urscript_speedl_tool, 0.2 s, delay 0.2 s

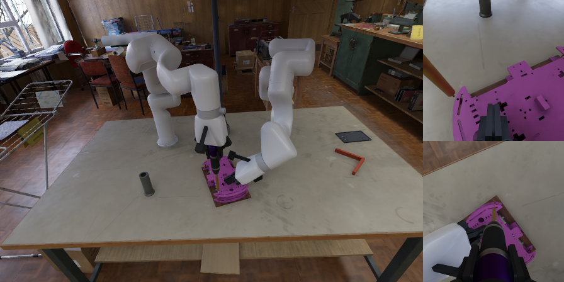R -27 459 615, 3 100 0, -93 2 36, 31. L 28 634 658, -77 62 14, 18 2 98, 0. Camera 724, -4 55 83, 100 8 0

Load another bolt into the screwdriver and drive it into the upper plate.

speedl(in_tool([0.000, 0.002, -0.002, 0.00, 0.04, -0.01]), a=5) # right
rq_move(255) # right
speedl(in_tool([0.000, 0.000, 0.000, 0.00, 0.00, 0.00]), a=5) # left
rq_move(255) # left
